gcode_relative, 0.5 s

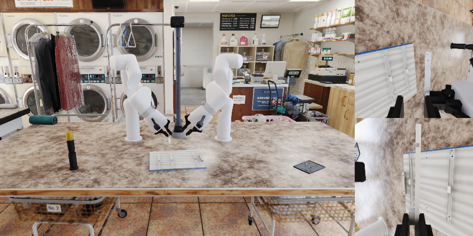R 428 -63 179, -1 67 -75, 5 -75 -66, 11. L 483 46 215, 0 -71 -71, 0 -71 71, 26. Camera 1715 -6 627, -96 0 -27, 0 100 0

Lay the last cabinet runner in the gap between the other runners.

T1 G91 G1 X17.0 Y42.8 Z4.1 A2.8 B1.7 C-1.7 S0.0
T2 G91 G1 X-0.1 Y-0.1 Z0.0
